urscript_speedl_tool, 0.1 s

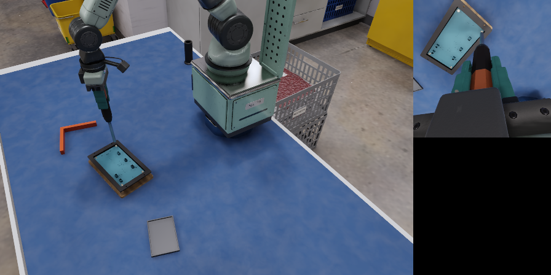R -323 617 813, -1 100 0, -9 0 100, 27. Camera 1602, 0 69 72, 100 0 0

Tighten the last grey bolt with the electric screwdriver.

speedl(in_tool([0.000, -0.007, 0.027, 0.00, 0.00, 0.00]), a=5)
rq_move(255)
